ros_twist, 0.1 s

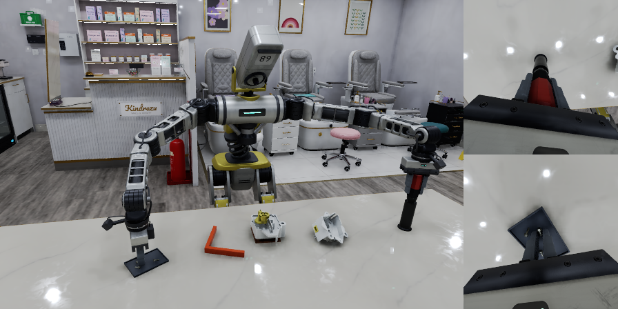R 524 -457 15, 0 0 -100, -99 -16 0, 10. L 503 511 161, 0 0 -100, -34 -94 0, 34. Base. Camera 1327 -342 645, -92 19 -34, 20 98 1

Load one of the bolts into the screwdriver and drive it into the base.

right_twist: {linear: {x: -0.005, y: 0.006, z: -0.003}, angular: {x: 0.00, y: 0.00, z: 0.00}}
right_gripper: {position: 0.007}
left_twist: {linear: {x: 0.000, y: 0.000, z: 0.000}, angular: {x: 0.00, y: 0.00, z: 0.00}}
left_gripper: {position: 0.028}
cmd_vel: {linear: {x: 0.000, y: 0.000}, angular: {z: 0.00}}
